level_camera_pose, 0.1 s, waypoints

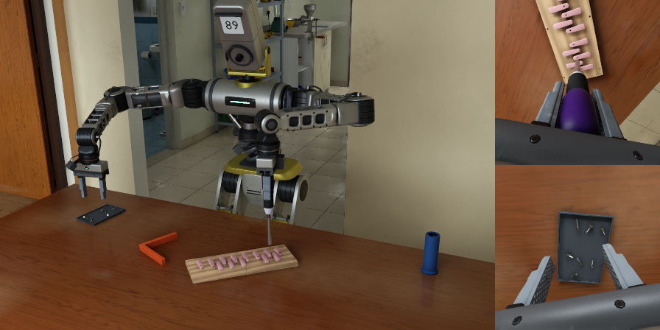R -548 735 1832, 0 100 0, -96 0 28, 64. L 47 610 1508, 1 100 0, 20 0 98, 34. Base. Camera 829, -1 33 94, 100 2 0
R363684708500600500404500528064 L512652627501600500520500598034 B500500500

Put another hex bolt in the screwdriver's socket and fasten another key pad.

R361689708500600500416500554008 L512652627500600500519500598024 B499500500
